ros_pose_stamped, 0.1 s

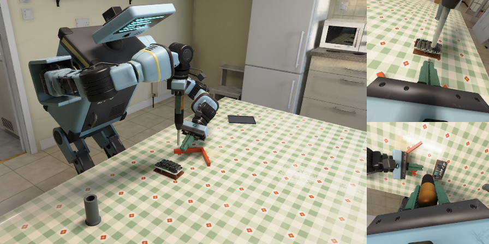R 491 -19 1010, 0 0 -100, 50 -87 0, 34. L 491 20 820, 5 -87 -49, -100 -6 1, 2. Base. Camera 1109 -866 1429, -52 74 -41, 81 59 3
right_pose: {position: {x: 0.4914, y: -0.0191, z: 1.0098}, orientation: {x: 0.966, y: 0.259, z: 0.001, w: 0.000}}
right_gripper: {position: 0.0342}
left_pose: {position: {x: 0.4911, y: 0.0201, z: 0.8200}, orientation: {x: 0.629, y: -0.591, z: 0.365, w: 0.349}}
left_gripper: {position: 0.0016}
base: {forward: 0.0000, left: 0.0000, turn_left: 0.000}

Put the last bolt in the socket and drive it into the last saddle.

right_pose: {position: {x: 0.4912, y: -0.0191, z: 1.0110}, orientation: {x: 0.966, y: 0.259, z: 0.002, w: 0.000}}
right_gripper: {position: 0.0000}
left_pose: {position: {x: 0.4924, y: -0.0018, z: 0.8270}, orientation: {x: 0.626, y: -0.592, z: 0.371, w: 0.347}}
left_gripper: {position: 0.0002}
base: {forward: 0.0000, left: -0.0002, turn_left: 0.000}
